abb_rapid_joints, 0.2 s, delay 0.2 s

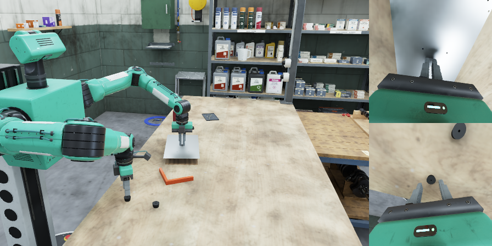R joints 101 18 -116 121 -93 66 72, 406 -22 54, 0 0 -100, 50 -87 0, 44. L joints 106 71 -123 103 90 -71 -49, 531 467 55, 0 0 -100, 98 19 0, 7. Torso joints 555. Base. Camera 850 -977 720, -19 92 -35, 98 21 0
T_ROB_R: MoveAbsJ [100.7,18.2,-115.9,121.4,-93.0,65.5,71.5], vmax, fine, tool0;
T_ROB_R: g_MoveTo 43.6;
T_ROB_L: MoveAbsJ [105.8,71.2,-123.0,103.0,90.4,-71.3,-48.6], vmax, fine, tool0;
T_ROB_L: g_MoveTo 7.5;
Set_torso [554.8];
Set_base [0.0,0.0,0.0];

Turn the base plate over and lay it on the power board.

T_ROB_R: MoveAbsJ [100.1,18.0,-116.2,121.2,-93.7,65.2,71.8], vmax, fine, tool0;
T_ROB_L: MoveAbsJ [105.9,71.2,-122.9,103.0,90.5,-71.5,-48.6], vmax, fine, tool0;
T_ROB_L: g_MoveTo 0.0;
Set_base [0.0,-0.2,0.0];
